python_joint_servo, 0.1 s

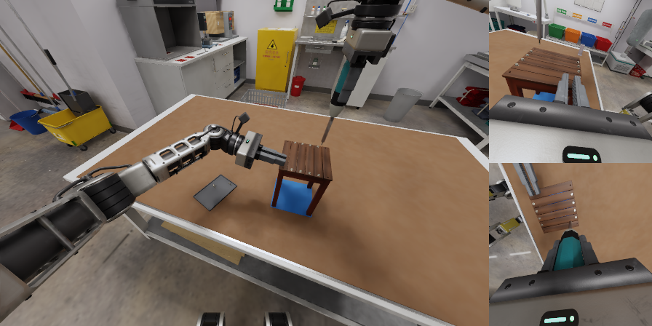R joints 114 36 -95 71 -75 105 -38, 516 -234 379, 0 -1 -100, 96 -27 0, 34. L joints 58 14 -64 64 -46 64 -85, 465 -106 211, -29 -94 -17, -96 29 0, 10. Torso joints 413. Base. Head 0 44. Camera 122 0 529, 72 0 -70, 0 -100 0
right.servo_j([1.991, 0.627, -1.656, 1.239, -1.306, 1.838, -0.662])
right.gripper.move(0.034)
left.servo_j([1.014, 0.238, -1.126, 1.113, -0.798, 1.123, -1.490])
left.gripper.move(0.010)
torso.move(0.413)
base.move(0.000, 0.000, 0.000)
head.move(-0.001, 0.770)

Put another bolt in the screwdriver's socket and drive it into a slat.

right.servo_j([1.980, 0.640, -1.659, 1.167, -1.328, 1.842, -0.748])
right.gripper.move(0.001)
left.servo_j([1.014, 0.240, -1.130, 1.112, -0.803, 1.124, -1.489])
